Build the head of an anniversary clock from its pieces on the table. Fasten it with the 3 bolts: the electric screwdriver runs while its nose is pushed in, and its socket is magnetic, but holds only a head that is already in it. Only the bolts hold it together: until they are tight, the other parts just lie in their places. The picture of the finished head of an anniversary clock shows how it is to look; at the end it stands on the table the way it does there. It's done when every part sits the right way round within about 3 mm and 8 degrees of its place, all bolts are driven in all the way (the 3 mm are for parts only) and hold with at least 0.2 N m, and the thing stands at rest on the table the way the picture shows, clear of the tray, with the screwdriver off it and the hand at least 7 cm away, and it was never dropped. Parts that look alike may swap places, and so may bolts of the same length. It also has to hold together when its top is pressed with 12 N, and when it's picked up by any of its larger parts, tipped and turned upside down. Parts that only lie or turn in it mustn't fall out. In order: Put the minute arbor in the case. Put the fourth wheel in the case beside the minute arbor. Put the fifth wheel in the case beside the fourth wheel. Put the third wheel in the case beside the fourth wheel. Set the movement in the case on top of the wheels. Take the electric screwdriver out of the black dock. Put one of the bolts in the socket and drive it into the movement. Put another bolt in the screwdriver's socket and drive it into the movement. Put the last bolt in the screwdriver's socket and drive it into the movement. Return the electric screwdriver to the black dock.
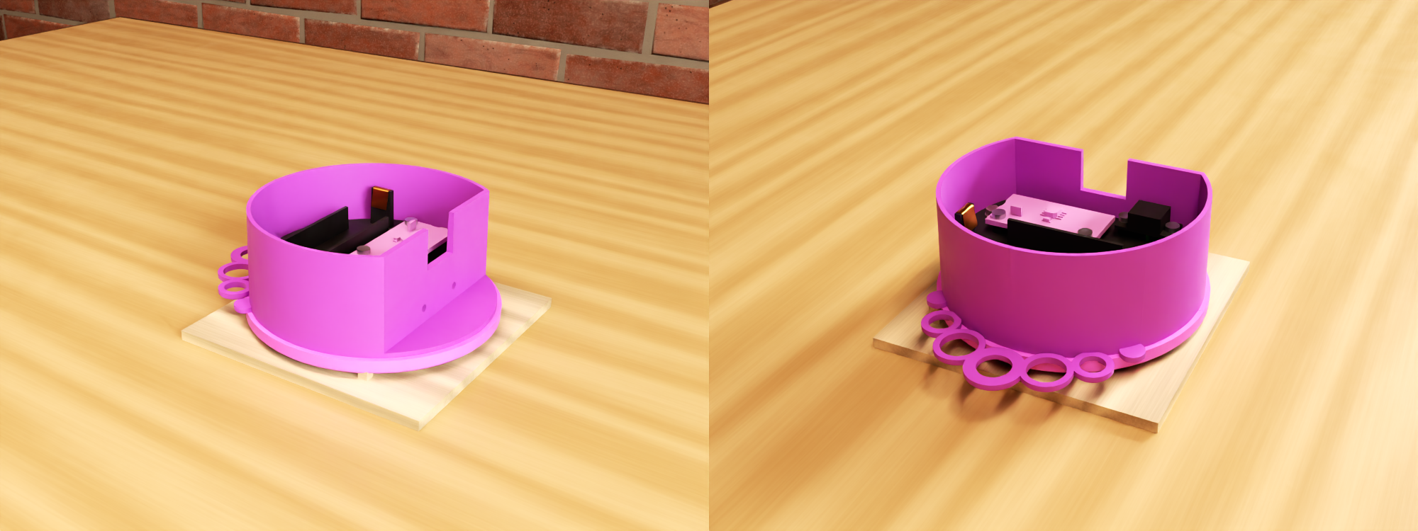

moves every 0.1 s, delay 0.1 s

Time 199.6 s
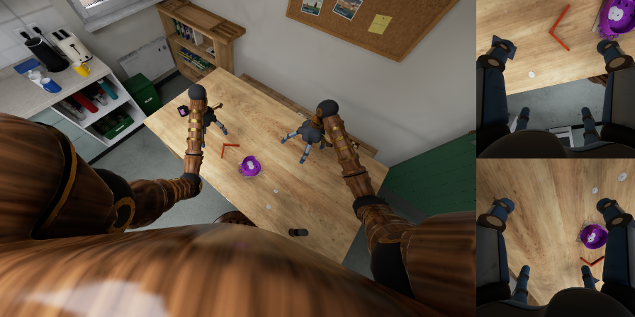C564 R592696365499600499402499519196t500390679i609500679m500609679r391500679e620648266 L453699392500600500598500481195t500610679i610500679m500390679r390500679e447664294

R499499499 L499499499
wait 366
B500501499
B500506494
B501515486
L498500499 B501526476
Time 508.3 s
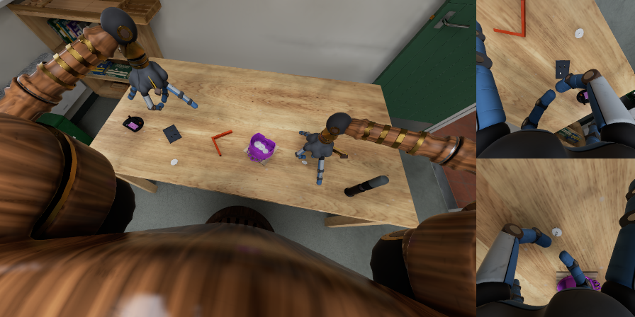C564 R592685340500600499401500488029t500476663i646500657m500524663r354500657e664580272 L419628376500600499482499402007t500513663i646500657m500486662r356500660e345582306

R499459500
R499462499
R500473499e501482502
R500488499
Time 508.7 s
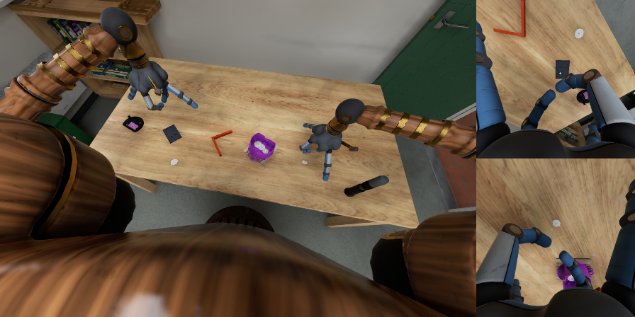C564 R592668340500600500401500487029t500476663i646500657m500524663r354500657e666569271 L419628376500600499482499402007t500513663i646500657m500486662r356500660e345582307

hold
hold
hold
hold
hold
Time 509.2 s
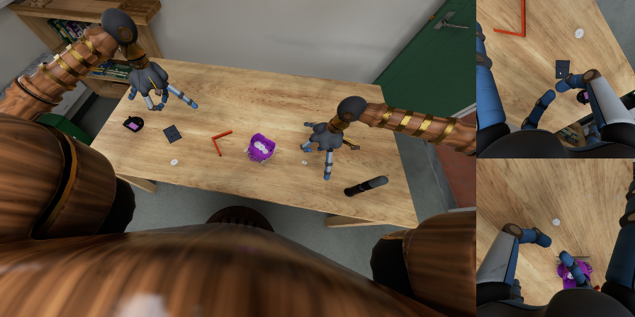C564 R592668340499600499401499487029t500476663i646500657m500524663r354500657e666569272 L419628376500600499482499402007t500513663i646500657m500486662r356500660e345582306

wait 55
R501503499500502500500
R501515497500507500500
R502527496500511500500
R502535495500514500500
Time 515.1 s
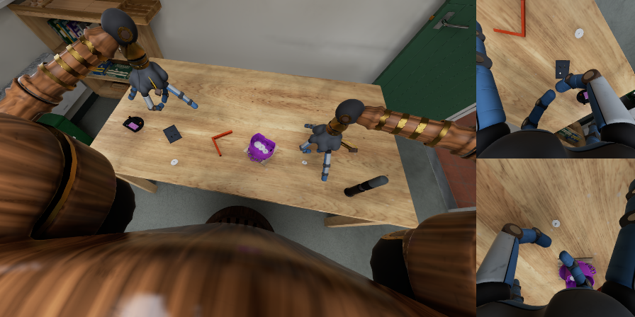C564 R592674339499600499400499497029t500476663i646500657m500524663r354500657e665574271 L419628376500600499482499402007t500513663i646500657m500486662r356500660e345582306

R502537495500516500500
R502534496501515499500
R502527497501512499500e496520498
R501514498
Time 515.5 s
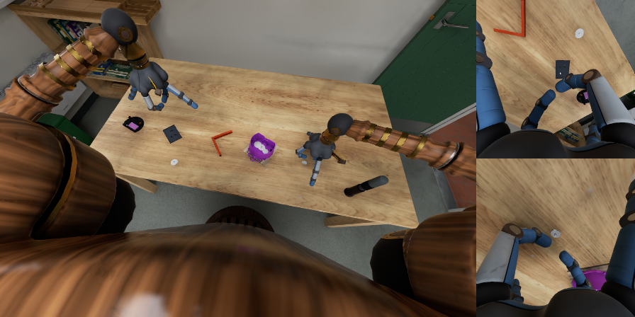C564 R593689338500600499402500519029t500476663i646500657m500524663r354500657e664585269 L419628376500600499482499402007t500513663i646500657m500486662r356500660e345582306

R500503499
hold
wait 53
R500500499
R500502499500501500500
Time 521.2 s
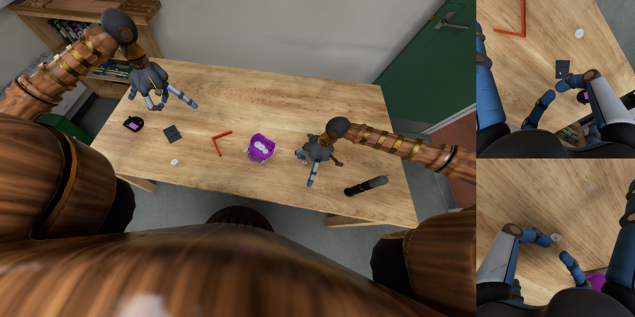C564 R593690338500600499402500519029t500476663i646500657m500524663r354500657e664586269 L419628376500600499482499402007t500513663i646500657m500486662r356500660e345582306

R500506499
R500511499500501500500
R500514499500502500500
R500515499500503500500
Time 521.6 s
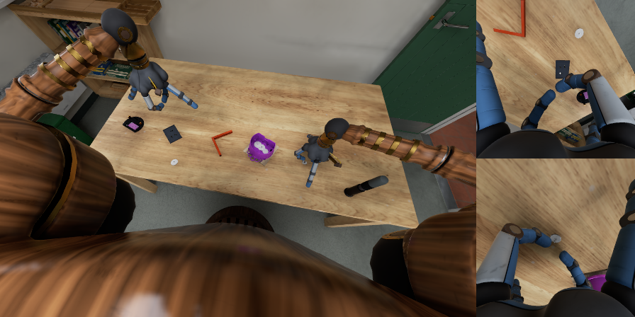C564 R593694338500600499402500521029t500476663i646500657m500524663r354500657e663589269 L419628376500600499482499402007t500513663i646500657m500486662r356500660e345582306

R500514499
R500512499501502500500
R500510499
R500506499
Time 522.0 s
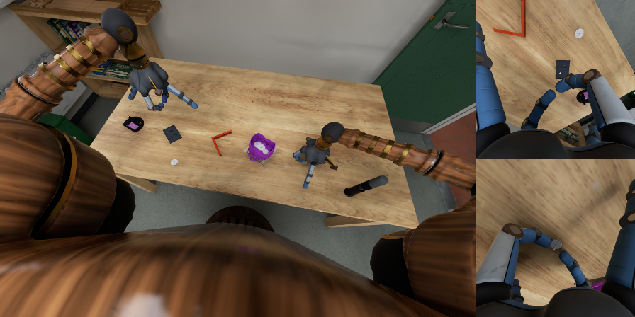C564 R593700338500600499403500525029t500476663i646500657m500524663r354500657e662593268 L419628376500600499482499402007t500513663i646500657m500486662r356500660e345582306

R500503499
R500502499
hold
hold
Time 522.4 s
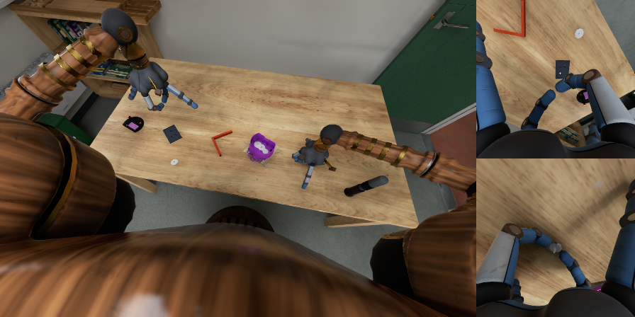C564 R593702338500600500403500525029t500476663i646500657m500524663r354500657e661594268 L419628376500600499482499402007t500513663i646500657m500486662r356500660e345582306

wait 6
Rt500504500m500495500
Rt500505500
Rt500505500m500495500
Rt500505500m500495500
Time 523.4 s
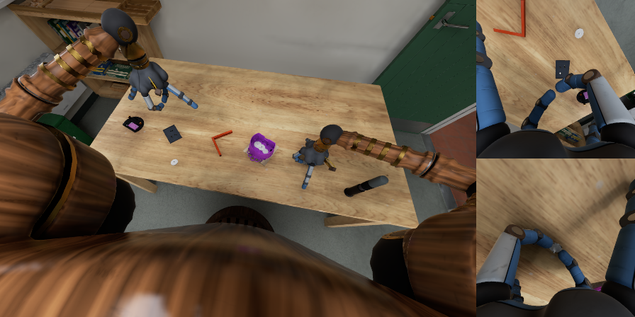C564 R593702338500600500403500525021t500480663i646500657m500520663r354500657e661594268 L419628376500600499482499402007t500513663i646500657m500486662r356500660e345582306

Rt500500499m500499499
Rt500501498i497500503m500497497r503500503
Ri494500505r506500505
Rt500503499i493500506m500496498r507500506
